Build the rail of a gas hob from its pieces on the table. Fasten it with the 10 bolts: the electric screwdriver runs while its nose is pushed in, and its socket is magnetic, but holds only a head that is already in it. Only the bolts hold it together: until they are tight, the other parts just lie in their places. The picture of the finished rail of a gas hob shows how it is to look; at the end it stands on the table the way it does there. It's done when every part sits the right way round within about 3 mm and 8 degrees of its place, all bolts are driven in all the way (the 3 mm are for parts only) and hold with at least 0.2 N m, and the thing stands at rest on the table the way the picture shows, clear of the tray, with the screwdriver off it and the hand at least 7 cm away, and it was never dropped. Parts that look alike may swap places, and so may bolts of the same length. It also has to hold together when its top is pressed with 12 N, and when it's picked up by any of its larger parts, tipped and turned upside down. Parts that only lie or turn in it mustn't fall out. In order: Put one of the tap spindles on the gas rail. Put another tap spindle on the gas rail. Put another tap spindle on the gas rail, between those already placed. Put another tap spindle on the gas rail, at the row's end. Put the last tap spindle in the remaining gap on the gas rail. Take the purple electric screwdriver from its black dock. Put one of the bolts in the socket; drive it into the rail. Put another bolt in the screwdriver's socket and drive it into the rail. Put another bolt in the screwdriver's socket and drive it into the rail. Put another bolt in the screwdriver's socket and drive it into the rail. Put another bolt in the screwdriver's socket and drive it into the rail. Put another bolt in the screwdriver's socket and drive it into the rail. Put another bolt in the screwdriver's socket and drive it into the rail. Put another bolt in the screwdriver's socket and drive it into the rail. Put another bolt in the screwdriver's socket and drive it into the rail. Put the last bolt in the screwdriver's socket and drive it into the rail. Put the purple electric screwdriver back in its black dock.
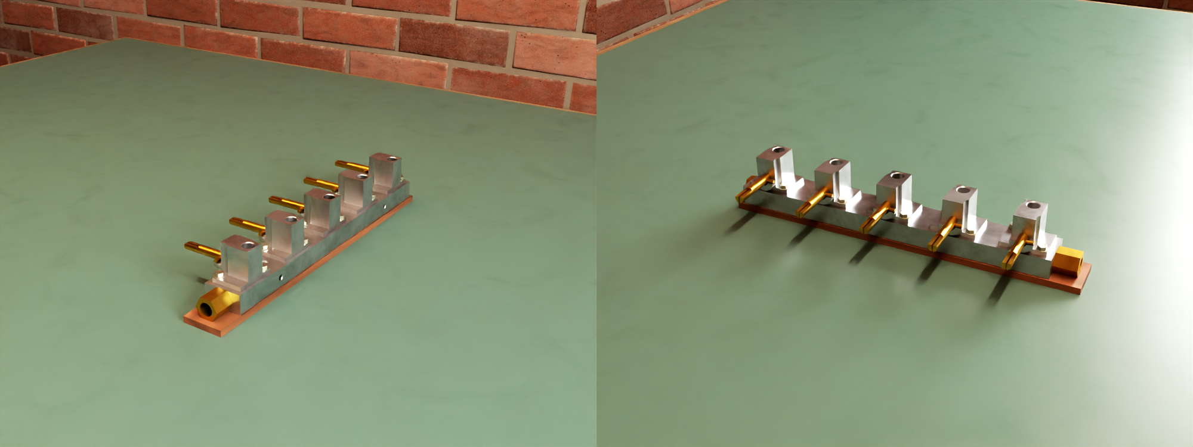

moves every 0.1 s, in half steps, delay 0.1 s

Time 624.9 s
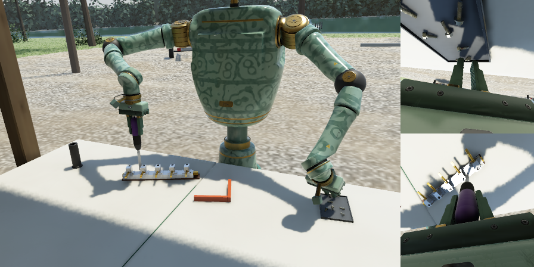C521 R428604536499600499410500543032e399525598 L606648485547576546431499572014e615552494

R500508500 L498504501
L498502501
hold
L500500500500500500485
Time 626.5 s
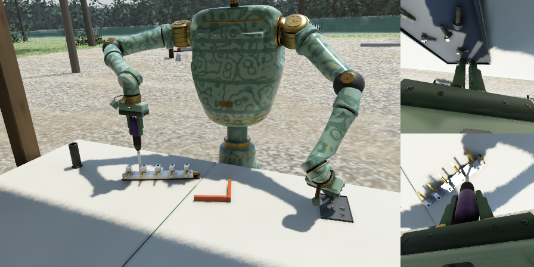C521 R428604536499600498410500543032e399526598 L606650485547576545431500572008e614553495

R500506500 L493498485
L492498484
R501506502
R501506502 L497502497
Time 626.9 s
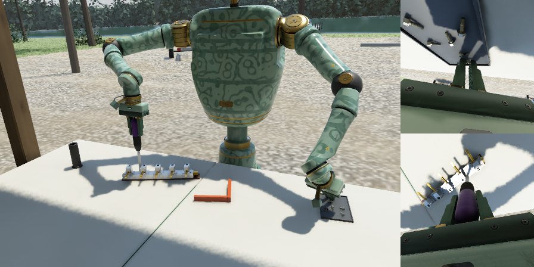C521 R428605536499600499410500543032e399526598 L605649482546576546430499572008e612553494

hold
L500500500498500501515
R500506500 L500500500499500503506
hold
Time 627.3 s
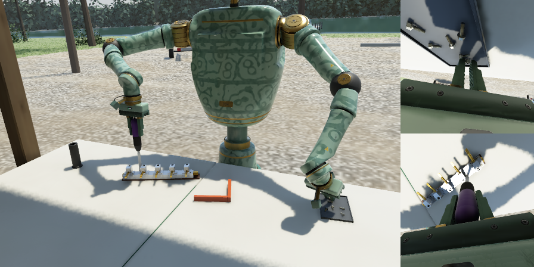C521 R428605536499600498410500543032e399526598 L604650482546576545431500572023e611553494

L500500500
hold
hold
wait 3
L500496500
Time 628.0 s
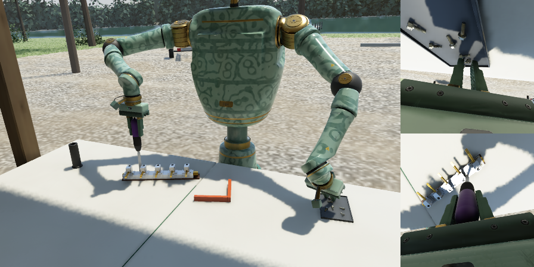C521 R428605536499600499410500543032e399526598 L605650481546577545431499572014e612553494

L500490500
L500486500
L500484500500500500503
L500488500497500503500
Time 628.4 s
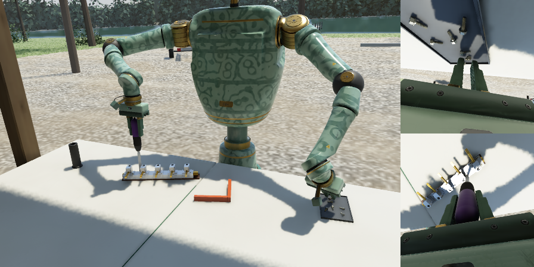C521 R428605536499600499410500543032e399526598 L605647481546577545431499572014e613552494

L503496501490500509500
L504502505484500516500
L504504505480500521500
L504502505480500521500
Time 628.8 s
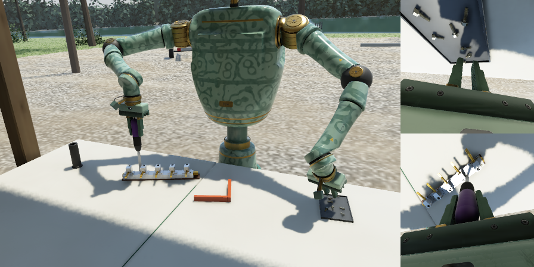C521 R428605536499600499410500543032e399526598 L605647482539584538431500572017e620549495

L503500503481500519500
L501500502486500515500
L501500502491500511500
L501500502494500508500
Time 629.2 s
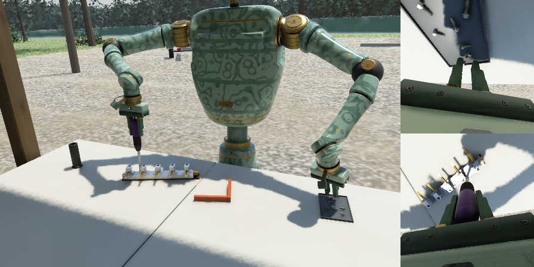C521 R428605536499600499410500543032e399526598 L606647483528592527431500572017e630544499

L501500502496500506500
hold
hold
hold
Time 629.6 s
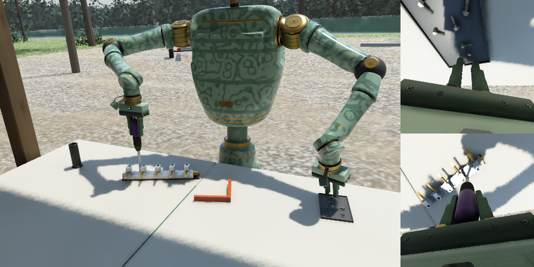C521 R428605536499600499410500543032e399526598 L606647483524594524431499572017e632543501

hold
hold
hold
hold
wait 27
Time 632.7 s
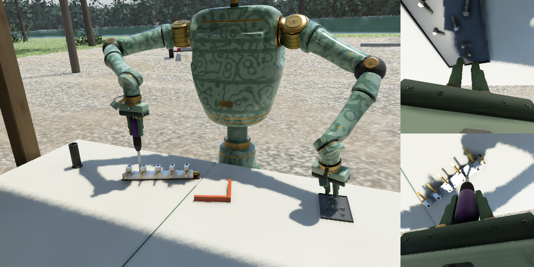C521 R428605536499600499410500543032e399526598 L606647483524594524431499572017e632543501

hold
hold
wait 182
L500500500500500500494
R499486503 L502500499500510500500
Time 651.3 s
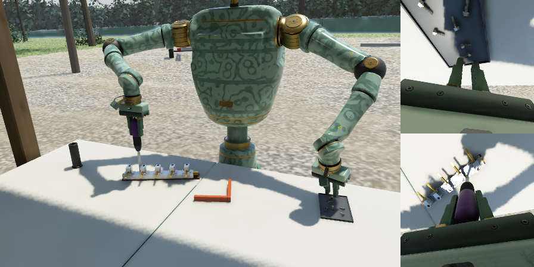C521 R428605536499600499410500543032e399526598 L606647483524594524431499572017e632543501

R496456501 L501500497500524500500
R500440500 L503500497500532500500
R506438498 L503500497500534500500
R520438491 L504502499500526500500
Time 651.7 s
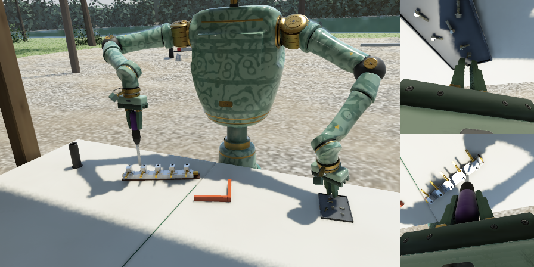C521 R428598536500600498410500543032e399523600 L606647482528594520442499582011e632543501

R537430484 L502504499
R546436479 L502508499
R546444479 L502510499
R539454483 L501510502
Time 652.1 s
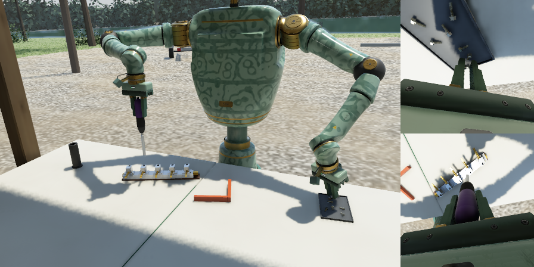C521 R436583532499600498410500543032e399518595 L607648482530594517452499588011e632544501

R532466487 L501508502
R522478491 L501506502
R513486494
R506490498
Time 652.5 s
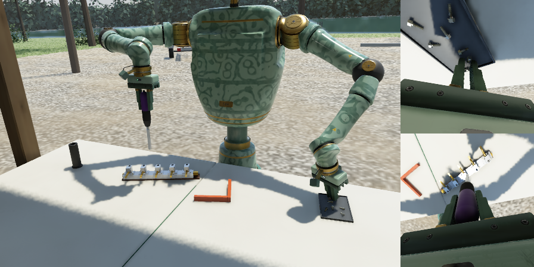C521 R442577530499600498410500543032e400514589 L607650482530594517452499588011e631545501

L500500500
hold
L500500500500500500489
hold
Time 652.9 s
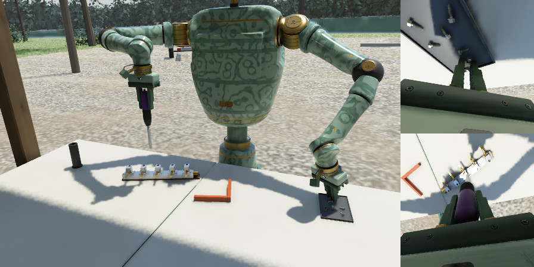C521 R442576530500600498410500543032e400514588 L607650482530594517452499588011e631545501

hold
hold
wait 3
L501492502
L499478503
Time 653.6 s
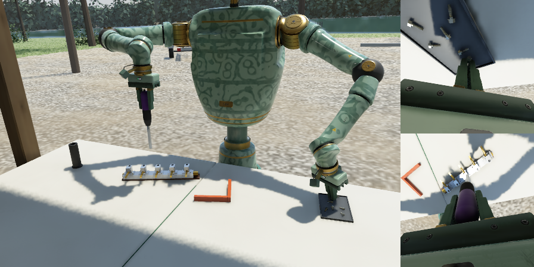C521 R442576530500600498410500543032e400514588 L607650482530594517452499588002e631545501

L476462504503504508500
L439450507509510520500
L410454509511514528500
L396468511512514530500e484496482
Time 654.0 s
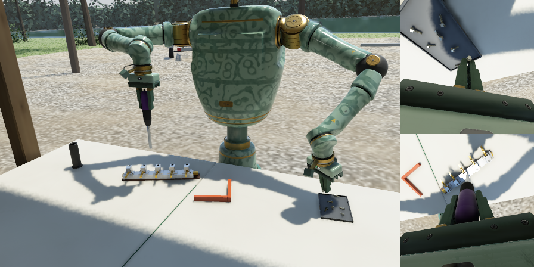C521 R442576530500600498410500543032e400514588 L598641483522596519457492590002e634541501

L390478511513516532500
R500498500 L388484512511516532500
L389486514508516531500
L389486514506516532500
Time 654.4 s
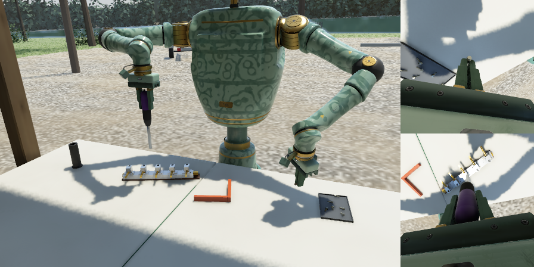C521 R442576529500600498410500543032e400514588 L577637485504597525470477593002e629542497

L386486512506516532500
L386490512504518532500
L387492510502516533500
L388492512502516533500
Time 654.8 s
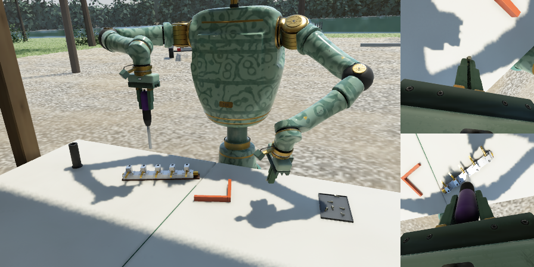C521 R442576529500600498410500543032e400514588 L549634488483594531491468594002e620547494

L388492512501516534500
L387492510499516534500
L387492510496514533500
L387492510496514533500e440528503
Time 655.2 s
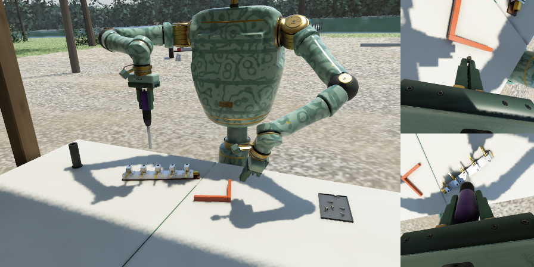C521 R442576529500600498410500543032e400514588 L525632490465587535511467594002e609554493

L387492510496514533500
L387492510494512534500
L388492512492510534500
L387490510492510534500
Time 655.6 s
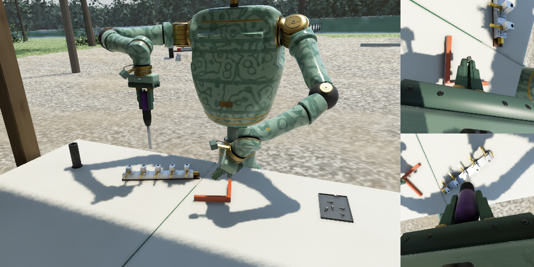C521 R442576529500600498410500543032e400514588 L500631493449578536528475593002e594561494

L389492509492510534500
L391492507490508535500
L399494508492506532500
L412494508492504528500
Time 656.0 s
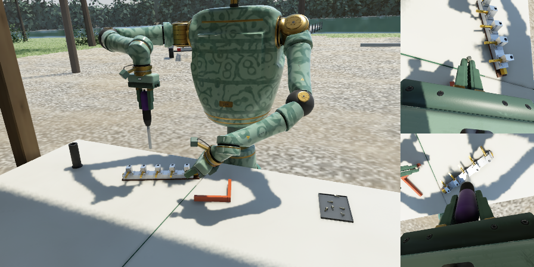C521 R442576529499600498410500543032e400514588 L476628494433564537540488591002e578568500

L430498506492502521500
L449498504495500516500
L467500502497500511500
L482500502498500507500
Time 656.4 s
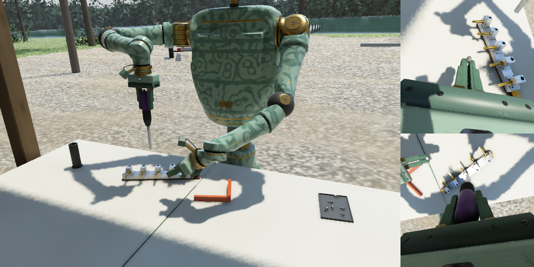C521 R442576529500600498410500543032e400514588 L462628496425555537542498591002e563571507

L491500503
L498500501498500501500
hold
hold
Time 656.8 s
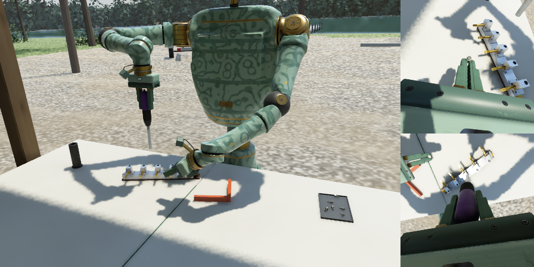C521 R442576530500600498410500543032e400514588 L460628496423553536543500590002e560571509

L501500502
L501500502
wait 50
R504494494
R513490477500494500500
R522484457500488500500
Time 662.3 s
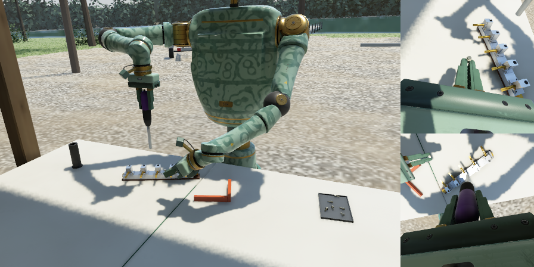C521 R442576529500600498410500543032e400514588 L460628496424553536543500590002e560571509

R532478439500484500500
R539476426497480499500
R539478422497480499500
R539484422497480499500
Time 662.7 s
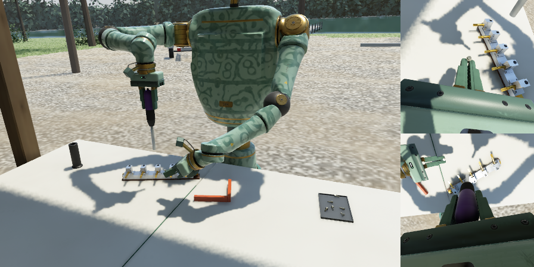C521 R448572516500600499405501532032e405512574 L460628496424553536543500590002e560571509

R541492419498478501500
R536506429498480501500
R527526449497482499500
R515536470497486499500
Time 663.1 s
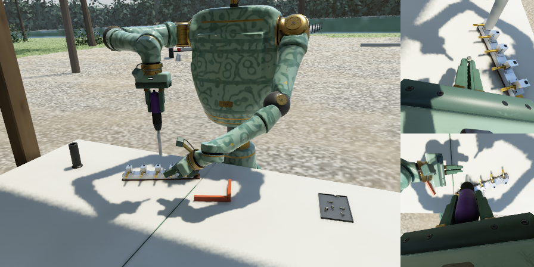C521 R456571500501600499401501517032e414513559 L460628496424553536543500590002e560571509

R506532487
R502520499
R501512502
R501504502
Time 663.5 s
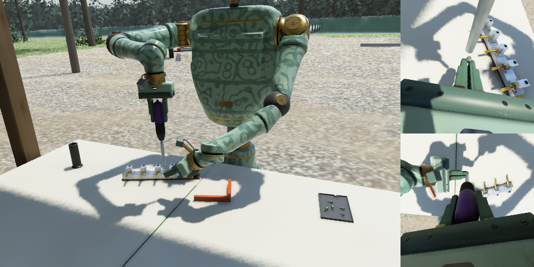C521 R459578495501600498401502511032e417518556 L460628496424553536543500590002e560571509

R499500503
hold
hold
hold
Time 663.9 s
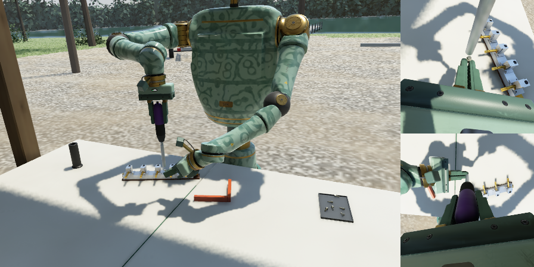C521 R458579496501600498401502511032e417519556 L460628496424553536543500590002e560571509

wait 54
R501502504
R503508508
R503510508
R501510504
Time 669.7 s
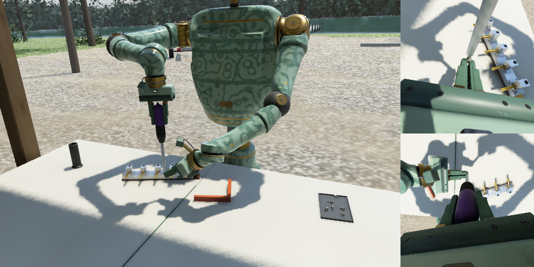C521 R459581496501600498401501511032e417519556 L460628496424553536543500590002e560571509

R503508501
R503504501
R501502502
hold
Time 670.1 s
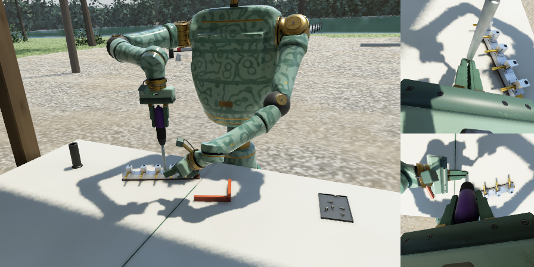C521 R459583497501600498401502511032e417521556 L460628496424553536543500590002e560571509

hold
R501498502
R501498502500494500500
R500498500500488500500
R500498500500494500500
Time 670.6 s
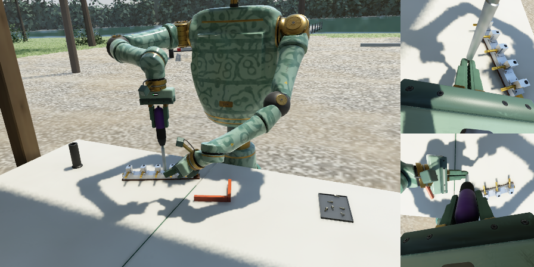C521 R459583497501600497400502509032e416521557 L460628496424553536543500590002e560571509

R502498499500508500500
R502498499500516500500
R502498499500518500500
R503498501500506500500
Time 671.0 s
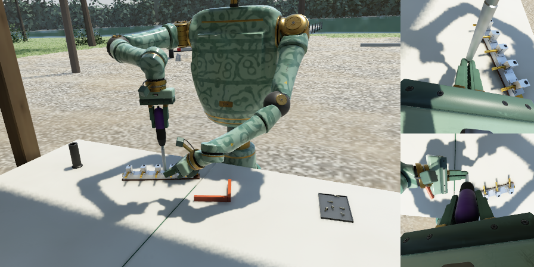C521 R459584496501600498401502512032e417521556 L460628496423553536543500590002e560571509

R501498502500492500500
R501498502500490500500
hold
hold
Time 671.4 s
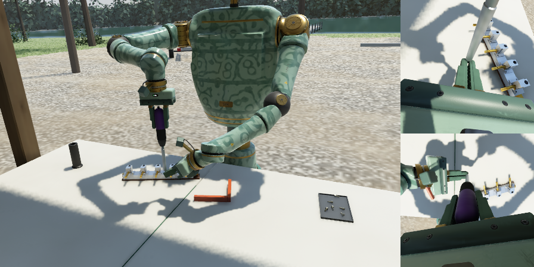C521 R459584496501600498401502512032e417521556 L460628496424553536543500590002e560571509

hold
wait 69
L500498500500500500514
L500498500500500500508
hold
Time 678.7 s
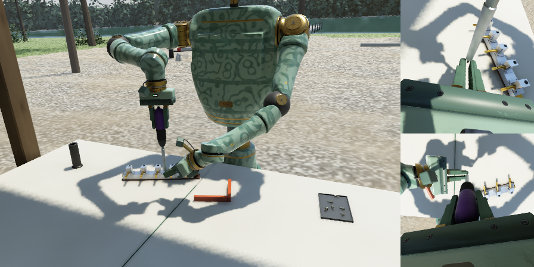C521 R459584496501600498401501511032e417521556 L460628496424553536543500590017e560571509

L501500502
hold
R500492500 L509494497
R500486500 L521486493
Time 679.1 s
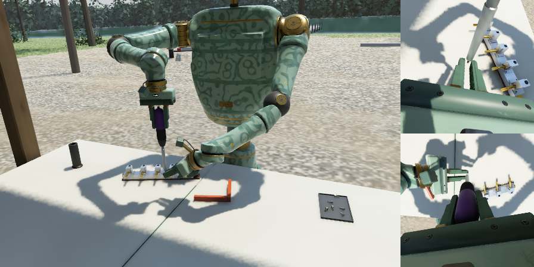C521 R459584496501600498401502511032e417521556 L460628496424553536543500590010e560571509

R501480502 L548484486499500496500e560498472
R501476502 L578486483496500493504
R494476513500502500500 L599492482494500489500
R485480530500506500500 L609498485496502487500
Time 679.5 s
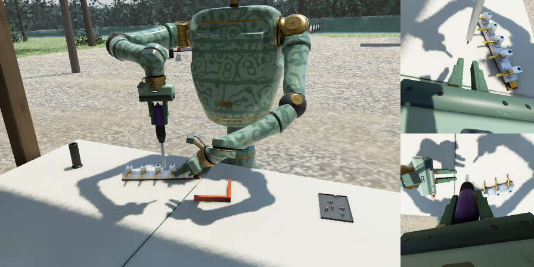C521 R458580497501600498401502512032e417519556 L473625492426557534542500591014e573570504

R471488552500512500500 L609502487496502487500
R458496571500518500500 L608504490494500487500
R453504581501520502500 L608504490494500487500e589474489
R452510583503520501500 L610506489496502487500
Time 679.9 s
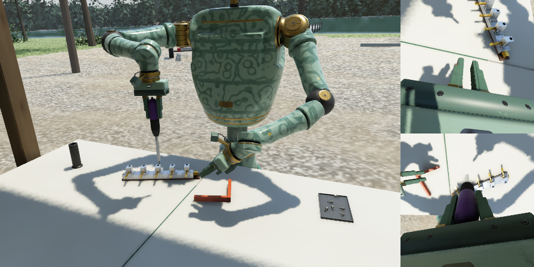C521 R451578509501600497402501522032e409517566 L496626490432566531542500591014e594568500

R452518579502520499500 L611508486496502487500
R451528575502520499500 L611508486494500487500
R458546564503520501500 L609508487493500485500
R468562549501518502500 L609508487495502485500
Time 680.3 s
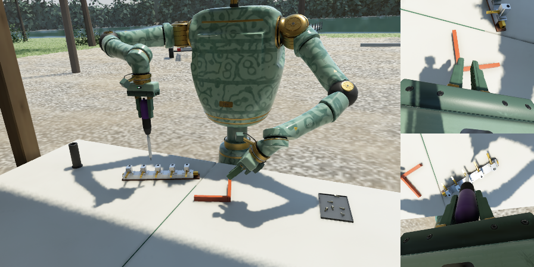C521 R441584525500600498407501536032e401518584 L520627487439574528542500591014e613561500

R480560528501512502500 L611510485496502487500
R489548510 L611510485494500487500
R494534502500502500500 L612512488494500487500
R496522501 L610512489496500487500
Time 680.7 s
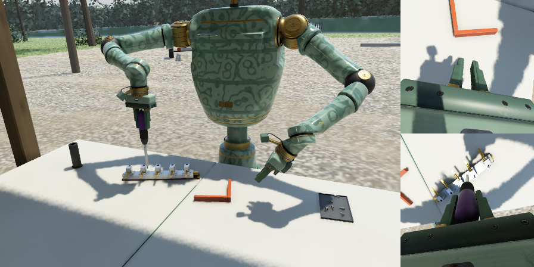C521 R437597530499600498410500543032e400524590 L544630484447581525542500591014e627554503

R496514501 L608512490495500485500
R498508501 L608514488493500485500
R500502500 L608518488494500487500
L608520490494500487500e532466515
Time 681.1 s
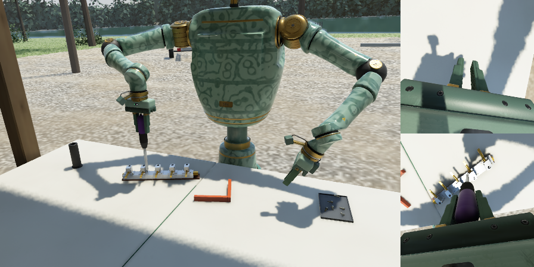C521 R436600530499600498410500543032e400526591 L568633481455587521542500591014e638546508

L608522490493500485500
L608524488495500485500
L594530490496500487500
L577536491494500489500
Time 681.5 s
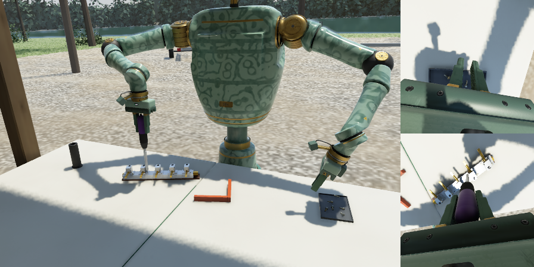C521 R436600530499600498410500543032e400526591 L591638478464592517542500591014e644540511

L551536494496500493500
L524530496498500494500
L508522499
L503514501
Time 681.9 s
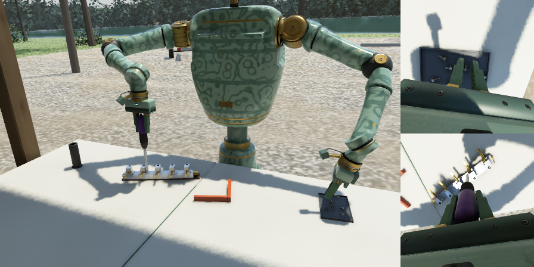C521 R436600530499600498410500543032e400526591 L600645477469594515542500591014e644542512

hold
hold
hold
hold
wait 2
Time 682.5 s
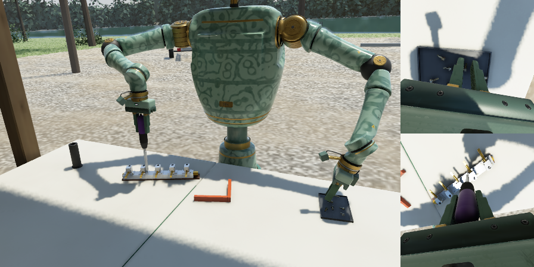C521 R436600530499600498410500543032e400526591 L600647477469594515542500591014e643543512

hold
hold
hold
hold
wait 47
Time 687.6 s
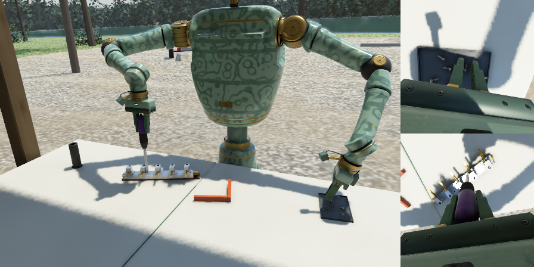C521 R436600530499600498410500543032e400526591 L600647477469594515542500591014e643543512

hold
hold
hold
hold
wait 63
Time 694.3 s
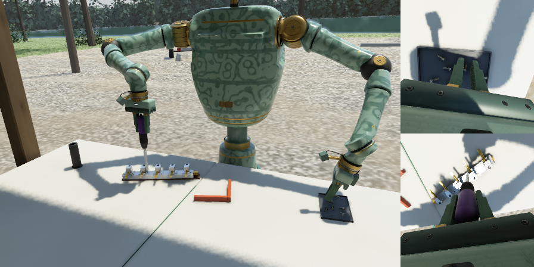C521 R436600530499600498410500543032e400526591 L600647477469594515542500591014e643543512

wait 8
R501498502 L500500500500500500496
R499502503 L500504500500502500500
R497504503 L500508500
R496502501 L500510500
